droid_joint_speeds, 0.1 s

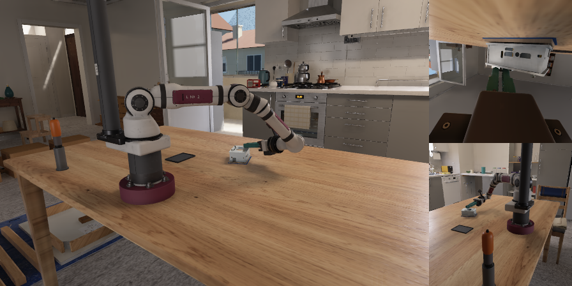R joints 36 84 52 25 119 0, 473 -69 61, 21 95 -21, -98 22 1, 6. Camera -507 -701 372, 74 62 -25, 63 -77 -3

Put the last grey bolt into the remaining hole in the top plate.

[0.00, 0.00, 0.00, 0.00, 0.00, 0.00, 1.00]
